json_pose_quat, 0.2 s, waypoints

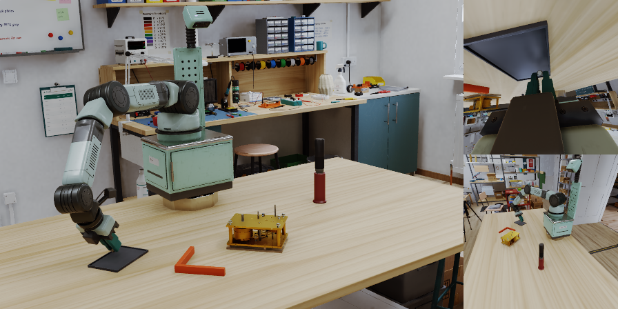R 293 -402 34, -33 53 -78, -85 -53 0, 11. Camera 1736 -913 624, -82 52 -23, 54 84 -4
{"arm": {"position": [0.293, -0.402, 0.034], "rotation": [0.159, -0.826, 0.458, 0.287], "gripper": 0.011}}

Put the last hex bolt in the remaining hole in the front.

{"arm": {"position": [0.297, -0.386, 0.059], "rotation": [0.133, -0.856, 0.426, 0.262], "gripper": 0.000}}
